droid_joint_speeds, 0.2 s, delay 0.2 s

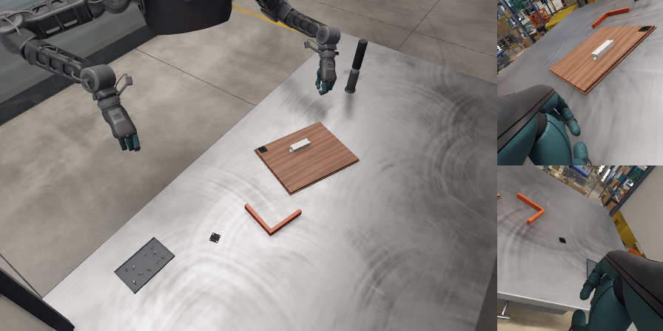R joints 27 84 -38 127 57 -54 39, 469 -330 173, 0 0 -100, 99 17 0, 7, tips 17 31 107, 18 63 108, 6 43 74, -10 41 66. L joints -39 30 36 123 64 -65 -22, 325 440 49, -3 -12 -99, -98 22 0, 3, tips 18 -33 105, 18 -60 106, 7 -43 69, -10 -40 61. Torso joints 330. Base. Camera 1297 -287 962, -60 25 -76, 38 92 0

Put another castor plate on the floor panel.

[0.00, 0.01, 0.00, 0.00, 0.00, 0.01, 0.00, 0.93, 0.000, 0.000, 0.000, 0.000, 0.000, 0.000, 0.000, 0.000, 0.000, 0.000, 0.000, 0.000, -0.26, -0.06, 0.42, -0.38, 0.63, -0.25, -0.92, 0.93, 0.000, 0.000, 0.000, 0.000, 0.000, 0.000, 0.000, 0.000, 0.016, 0.000, 0.000, 0.000, 0.000, 0.000, 0.000, 0.00]
